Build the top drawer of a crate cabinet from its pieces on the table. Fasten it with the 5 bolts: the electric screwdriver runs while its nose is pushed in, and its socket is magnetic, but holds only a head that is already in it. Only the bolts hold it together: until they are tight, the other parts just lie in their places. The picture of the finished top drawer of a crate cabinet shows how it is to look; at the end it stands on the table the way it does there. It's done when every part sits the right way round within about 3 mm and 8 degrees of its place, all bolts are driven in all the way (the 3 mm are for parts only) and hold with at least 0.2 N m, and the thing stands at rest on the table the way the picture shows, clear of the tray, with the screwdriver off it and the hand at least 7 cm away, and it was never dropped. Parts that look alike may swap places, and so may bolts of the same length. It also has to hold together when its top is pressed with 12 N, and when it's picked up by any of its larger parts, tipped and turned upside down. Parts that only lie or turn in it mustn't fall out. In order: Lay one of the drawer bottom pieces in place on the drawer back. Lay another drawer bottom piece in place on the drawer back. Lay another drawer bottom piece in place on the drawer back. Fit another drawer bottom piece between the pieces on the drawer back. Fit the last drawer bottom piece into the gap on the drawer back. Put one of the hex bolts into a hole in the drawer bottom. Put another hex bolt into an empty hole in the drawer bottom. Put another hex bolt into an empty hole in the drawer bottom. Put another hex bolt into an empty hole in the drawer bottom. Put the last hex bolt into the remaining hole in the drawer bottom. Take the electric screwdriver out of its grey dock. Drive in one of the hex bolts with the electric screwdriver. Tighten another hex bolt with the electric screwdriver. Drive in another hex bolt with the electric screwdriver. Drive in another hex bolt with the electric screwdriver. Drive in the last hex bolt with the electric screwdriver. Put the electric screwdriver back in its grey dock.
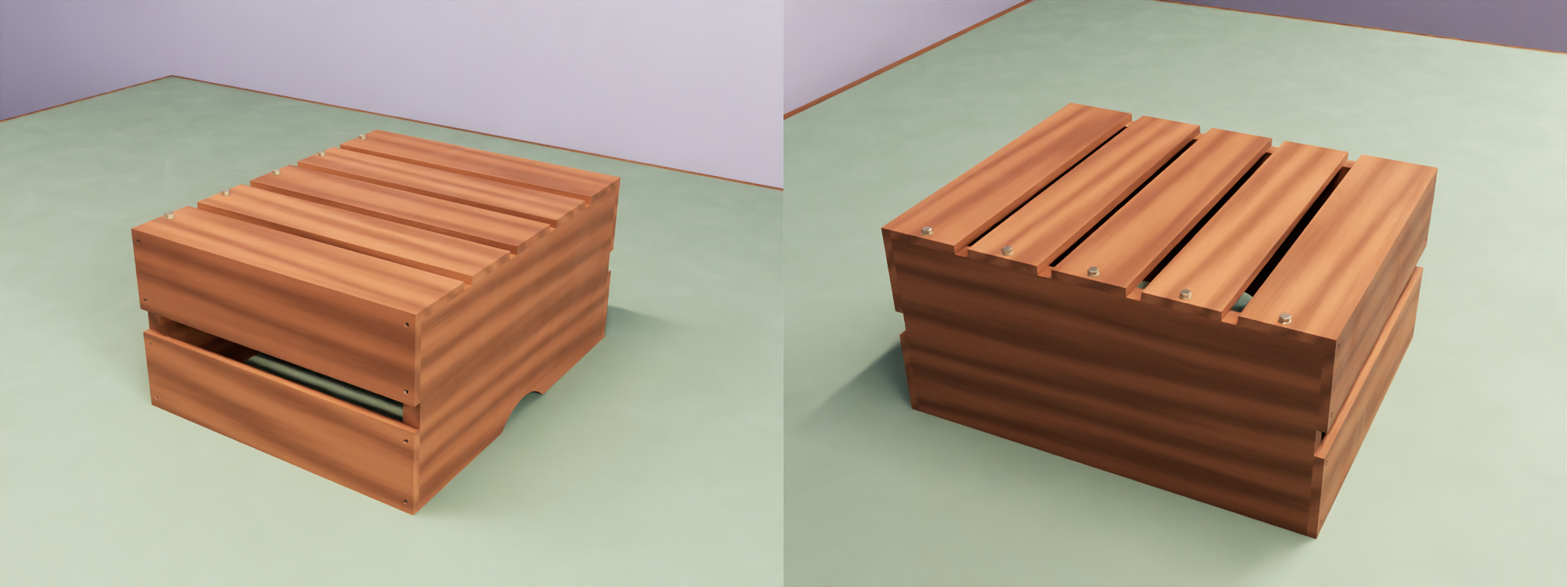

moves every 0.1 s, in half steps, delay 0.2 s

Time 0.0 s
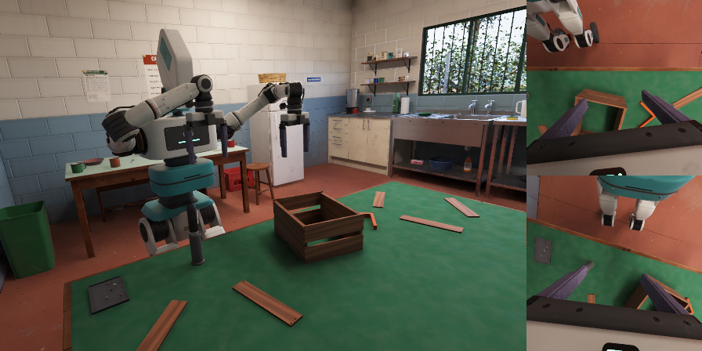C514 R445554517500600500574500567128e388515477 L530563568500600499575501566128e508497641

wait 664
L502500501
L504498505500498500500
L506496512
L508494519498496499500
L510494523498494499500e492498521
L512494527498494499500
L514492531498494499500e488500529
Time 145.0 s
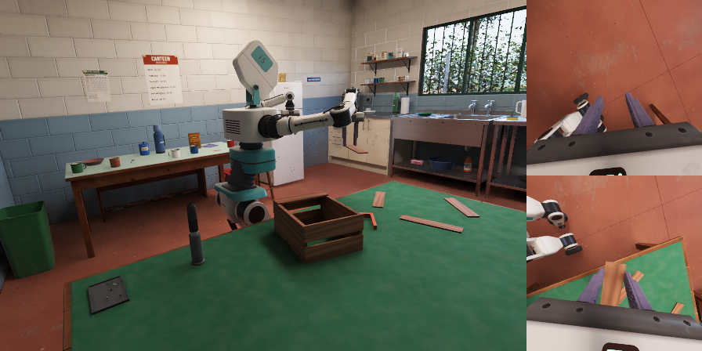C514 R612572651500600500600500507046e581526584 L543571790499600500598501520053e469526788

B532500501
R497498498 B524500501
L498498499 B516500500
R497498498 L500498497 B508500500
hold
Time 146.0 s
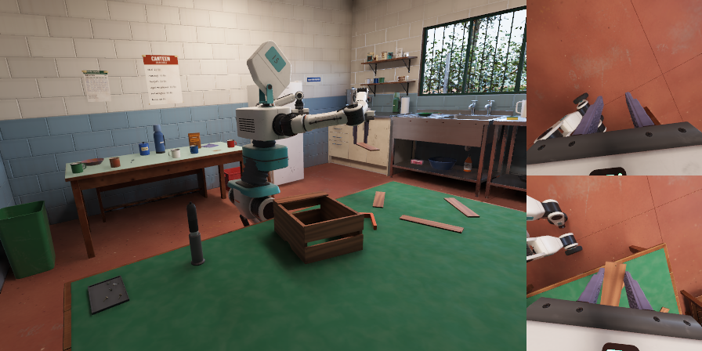C514 R628572662500600500600500507046e600526596 L559571800499600500598501521053e487525800

hold
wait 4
R500500497 L504500498 B502500496
R500500490500502500500 L509500494500502500500 B505500489
R500500480500504500500 L518500489500504500500 B508500482
R499500472500506500500 L526500485500506500500 B510500475
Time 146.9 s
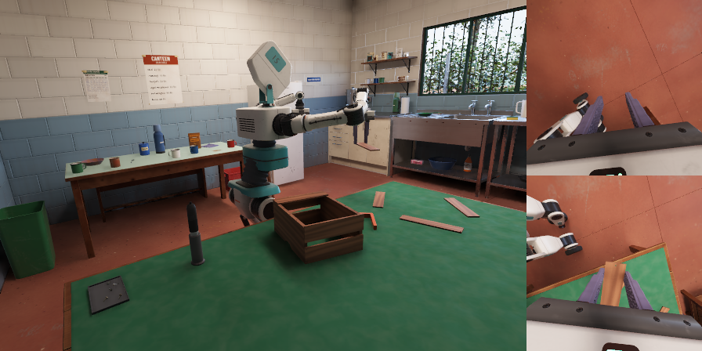C514 R628572661500600500600500506046e600526596 L561571800500600500598500520053e488525800

R497500470500506500500 L528500483500506500500 B513500469
R496500472500506500500 L525500484500506500500 B516499463
R495500474499506502500 L525502484500506500500 B519499457
R495500474499506502500 L523502482500506500500 B522499451
R494500475500506500500 L520500483501504498500 B524499446
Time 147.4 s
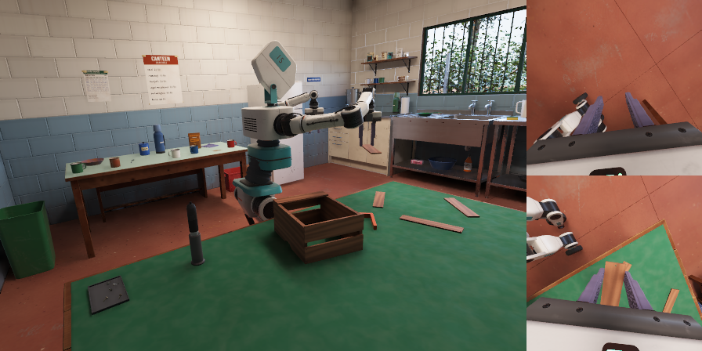C514 R630572643500600500600500492046e594527582 L584571791499600499600501505053e512525799

R492500477500504500500 L519500482501504498500 B526499441
R491500478499504502500 L517498480500504500500 B527498437
R490500480499504502500 L516500482500506500500 B529498432
R492500481500504500500 L513500482 B531498428
R490500483500504500500 L510500483500504500500 B533498425
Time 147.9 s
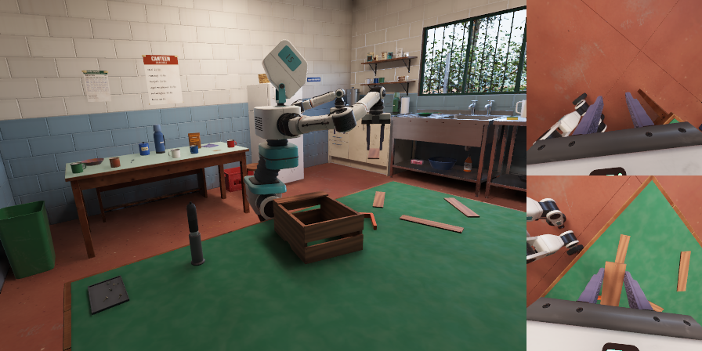C514 R630572610500600500593500463046e581528564 L628571764499600500597501477053e556525792

R490500487500504500500 L508500486 B534498422
R490502490 L507500488501504498500 B535497420
R492500491500502500500 L504500488 B536497418
R493500492 L504498488 B536497417
R494500495500502503500 L503500492500502500500 B536497416
